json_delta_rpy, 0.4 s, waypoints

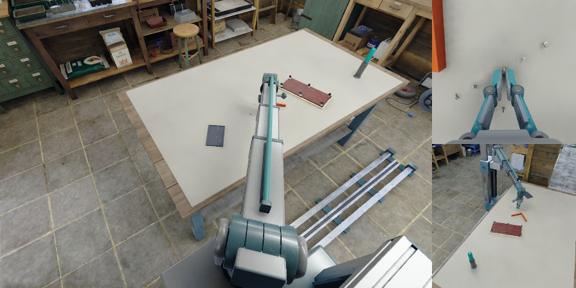R 631 -609 20, -4 -7 -100, -86 50 0, 6. Base. Camera 18 130 902, 51 -33 -79, -54 -84 0

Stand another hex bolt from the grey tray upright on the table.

{"arm": {"position": {"x": 0.1, "y": -0.1, "z": 0.7}, "grip": 0.22}, "base": {"forward": 0.0, "left": -0.1, "turn_left": 0.0}}
